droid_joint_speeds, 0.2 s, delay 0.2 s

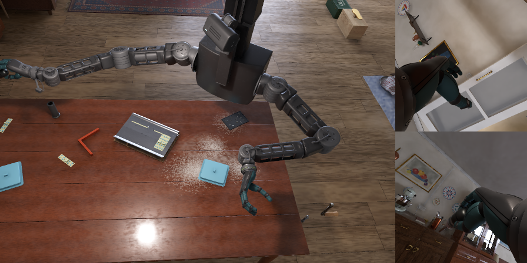R joints 60 67 -45 44 -32 -39 97, 572 -929 400, 34 -82 -46, 18 -42 89, 28, tips 16 27 124, 22 70 125, 4 69 124, -12 66 122. L joints 80 67 -92 125 -11 -86 8, 576 390 351, 42 91 0, -91 42 0, 75, tips 15 -2 125, 21 -92 126, 4 -92 125, -12 -92 122. Torso joints 414. Base. Camera 1127 291 1419, -56 -21 -80, -45 89 8

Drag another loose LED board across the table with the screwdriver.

[-0.22, 0.37, -0.14, 0.18, 0.20, -0.08, 0.21, 0.87, 0.000, 0.000, 0.000, 0.000, 0.000, 0.000, 0.000, 0.000, 0.000, 0.000, 0.000, 0.000, 0.00, 0.00, 0.00, 0.00, 0.00, 0.00, 0.00, 0.22, 0.000, 0.000, 0.000, 0.000, 0.000, 0.000, 0.000, 0.000, 0.000, 0.000, 0.000, 0.000, 0.001, 0.008, 0.004, 0.15]
